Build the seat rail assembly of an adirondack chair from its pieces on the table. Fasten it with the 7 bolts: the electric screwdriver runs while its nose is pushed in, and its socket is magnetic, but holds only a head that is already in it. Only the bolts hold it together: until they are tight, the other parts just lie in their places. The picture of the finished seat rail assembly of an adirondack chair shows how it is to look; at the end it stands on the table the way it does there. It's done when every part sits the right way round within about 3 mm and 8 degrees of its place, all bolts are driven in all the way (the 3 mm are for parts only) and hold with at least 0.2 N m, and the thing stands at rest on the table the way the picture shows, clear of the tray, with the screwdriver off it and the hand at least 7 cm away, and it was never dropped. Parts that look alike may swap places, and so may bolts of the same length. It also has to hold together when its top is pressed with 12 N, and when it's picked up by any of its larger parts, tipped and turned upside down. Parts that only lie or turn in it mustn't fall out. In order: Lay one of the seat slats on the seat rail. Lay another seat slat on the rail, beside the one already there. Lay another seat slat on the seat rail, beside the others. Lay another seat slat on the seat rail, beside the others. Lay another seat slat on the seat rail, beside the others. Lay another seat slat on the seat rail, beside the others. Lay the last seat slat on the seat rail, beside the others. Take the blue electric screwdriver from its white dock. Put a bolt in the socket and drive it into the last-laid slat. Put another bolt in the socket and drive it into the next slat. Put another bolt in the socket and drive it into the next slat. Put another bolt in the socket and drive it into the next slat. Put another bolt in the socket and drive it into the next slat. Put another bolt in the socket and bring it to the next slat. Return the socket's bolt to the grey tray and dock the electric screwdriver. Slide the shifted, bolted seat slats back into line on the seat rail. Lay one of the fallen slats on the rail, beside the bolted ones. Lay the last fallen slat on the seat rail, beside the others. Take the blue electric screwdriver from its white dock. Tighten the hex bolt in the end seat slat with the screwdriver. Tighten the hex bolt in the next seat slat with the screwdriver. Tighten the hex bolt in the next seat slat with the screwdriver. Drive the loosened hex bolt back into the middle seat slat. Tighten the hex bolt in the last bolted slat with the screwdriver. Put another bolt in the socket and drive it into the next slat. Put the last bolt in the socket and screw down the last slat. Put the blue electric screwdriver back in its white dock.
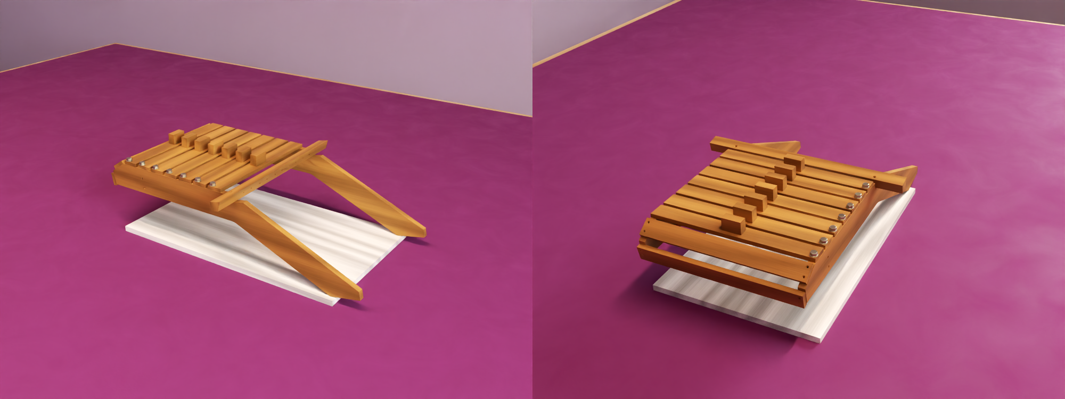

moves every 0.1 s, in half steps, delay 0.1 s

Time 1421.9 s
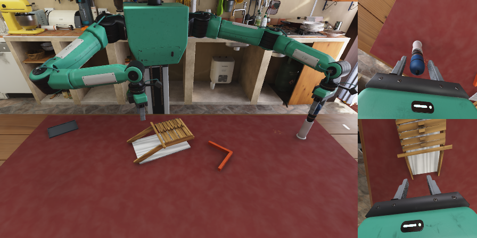C537 R457627428500600500543500410050e364583433 L670626445500600501414500448059e626563527

L496422497
L496432497
L498452501
L497472504
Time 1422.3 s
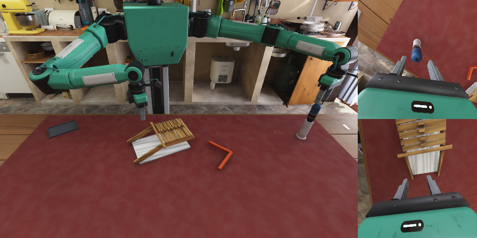C537 R456627428500600500543500410050e364583433 L670613444500600501414500448059e627559527

L497488504
hold
hold
hold
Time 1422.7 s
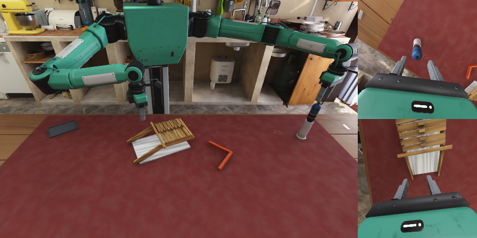C537 R457627428500600500543500410050e364583433 L670612445500600501414500448059e627558527

hold
hold
hold
hold
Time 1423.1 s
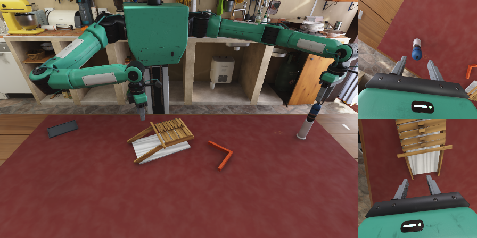C537 R457627428500600500543500410050e364583433 L670612445500600501414500448059e627558527

hold
hold
hold
hold
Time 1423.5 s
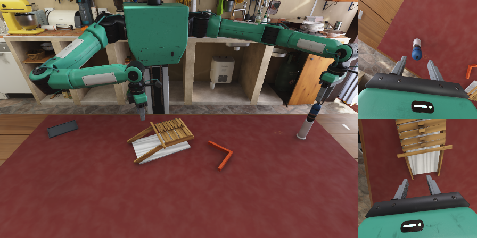C537 R457627428500600500543500410050e364583433 L670612445500600501414500448059e627558527

done
